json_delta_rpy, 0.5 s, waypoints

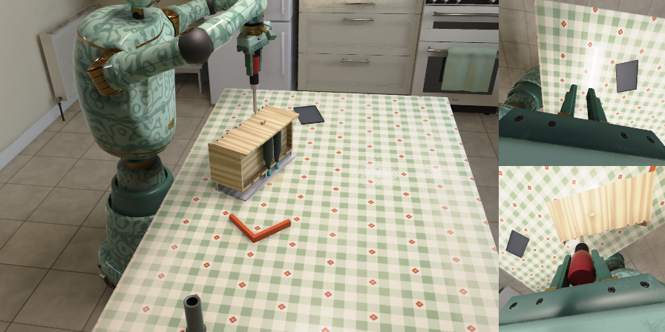R 471 -21 1100, -1 0 -100, -40 -92 0, 36. L 398 375 1013, 0 0 -100, 100 -9 0, 20. Base. Camera 793 -1544 1723, -19 82 -54, 98 20 -4

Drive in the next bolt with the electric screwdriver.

{"right": {"position": {"x": -0.3, "y": 0.5, "z": -7.7}, "rotation": {"roll": 0.0, "pitch": -0.1, "yaw": 0.0}, "grip": 0.24}, "left": {"position": {"x": -0.2, "y": -0.1, "z": 0.0}}}
